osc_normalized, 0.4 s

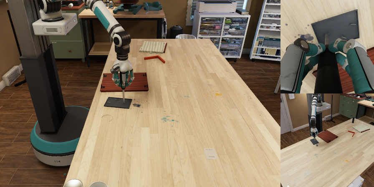R 563 -455 896, -2 0 -100, -19 98 1, 26, tips 0 -19 146, 18 -7 145, 14 16 146, -13 19 146, -20 -6 146. Base. Camera 683 -1569 1505, -2 86 -52, 100 2 0

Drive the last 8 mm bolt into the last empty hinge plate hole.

[0.012, 0.031, 0.000, 0.001, -0.001, -0.700, 0.85, 0.000, 0.000, 0.000, 0.000, 0.000, 0.000, 0.000, 0.000, 0.000, 0.000, 0.000, 0.000, 0.000, 0.000, 0.000, 0.000, 0.000, 0.000]
